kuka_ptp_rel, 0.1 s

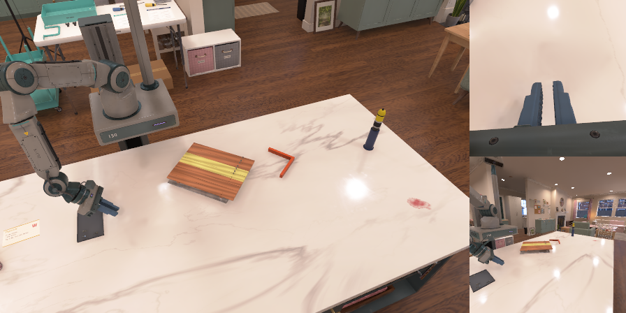R joints 52 58 18 111 -136 -36 -150, 476 -129 71, 24 63 -74, 94 -35 0, 12. Torso joints 596. Base. Camera 1300 30 1047, -66 26 -70, 38 92 -1

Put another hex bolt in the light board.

PTP_REL {A1 0.09, A2 2.06, A3 -1.87, A4 -5.71, A5 -3.04, A6 -7.53, A7 0.09}
